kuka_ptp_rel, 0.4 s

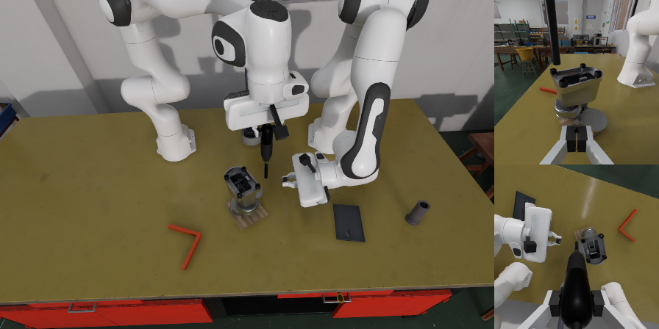R joints 7 -2 38 105 1 77 30, 447 37 436, 0 0 -100, 25 -97 0, 33. L joints -12 10 23 151 96 75 20, 422 105 188, 0 -99 -14, -100 0 0, 2. Camera 969 -6 884, -67 -2 -74, 2 100 -4

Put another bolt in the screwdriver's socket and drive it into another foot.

R: PTP_REL {A1 3.63, A2 5.68, A3 2.94, A4 -3.33, A5 -3.92, A6 -0.84, A7 7.31}
R: GRIP(0.4)
L: GRIP(0.3)
